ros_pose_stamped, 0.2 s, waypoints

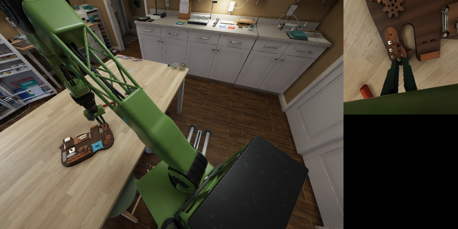R 686 214 14, -13 1 -99, 14 99 -1, 12. Base. Camera -2 145 710, 48 -41 -78, -65 -76 0
pose: {position: {x: 0.6858, y: 0.2140, z: 0.0142}, orientation: {x: -0.070, y: -0.995, z: -0.001, w: 0.065}}
gripper: {position: 0.0120}
base: {forward: 0.0000, left: 0.0000, turn_left: 0.000}

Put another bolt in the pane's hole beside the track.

idle: true
